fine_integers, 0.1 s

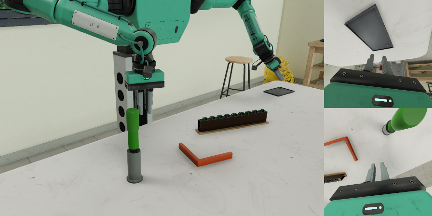R 504 -398 172, 0 0 -100, -36 -93 0, 15. L 419 617 76, 41 46 -79, -74 67 0, 24. Base. Camera 1162 -896 500, -70 61 -36, 65 76 0
50413,-39834,17169,30856,-5741,-18,1546,41858,61692,7627,-10190,23012,3530,2399,0,0,0

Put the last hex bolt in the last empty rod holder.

50451,-39834,17144,30858,-5740,-29,1546,40833,64488,4983,-8616,22817,3288,2399,-10,23,5
